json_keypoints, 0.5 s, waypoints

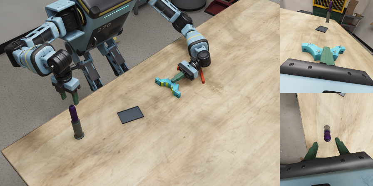R 471 -522 241, 0 0 -100, 96 26 0, 58. L 565 30 46, -17 -95 -24, -98 18 -1, 0. Base. Camera 1423 -960 1251, -54 47 -70, 68 73 -4
{"right": {"points": [470.8, -522.3, 361.0, 433.4, -532.0, 240.9, 508.3, -511.6, 241.0]}, "left": {"points": [585.3, 144.1, 75.7, 554.7, 31.4, 46.3, 574.4, 27.8, 46.6]}, "base": [0.0, 0.0, 0.000]}

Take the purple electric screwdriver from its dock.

{"right": {"points": [473.5, -523.1, 350.1, 438.9, -532.0, 230.1, 507.9, -513.2, 230.1]}, "left": {"points": [584.1, 144.0, 65.3, 553.3, 32.5, 31.9, 573.1, 28.8, 31.9]}}
